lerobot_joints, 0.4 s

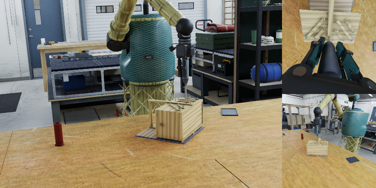R joints 135 -15 26 77 -10 -57 -10, 799 156 327, 0 0 -100, -69 72 0, 32. Torso joints 673. Base. Camera 2517 -99 626, -97 1 -22, 3 100 -5
{"j1.pos": 135.1, "j2.pos": -14.5, "j3.pos": 26.1, "j4.pos": 77.4, "j5.pos": -10.3, "j6.pos": -56.9, "j7.pos": -9.7, "grip.pos": 29, "t1.pos": 672.6, "forward.pos": 0.0, "left.pos": 0.0, "turn_left.pos": 0.0}

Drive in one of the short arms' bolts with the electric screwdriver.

{"j1.pos": 134.3, "j2.pos": -12.2, "j3.pos": 25.6, "j4.pos": 77.2, "j5.pos": -11.9, "j6.pos": -57.3, "j7.pos": -10.9, "grip.pos": 20, "t1.pos": 673.3, "forward.pos": 0.0, "left.pos": 0.0, "turn_left.pos": 0.0}
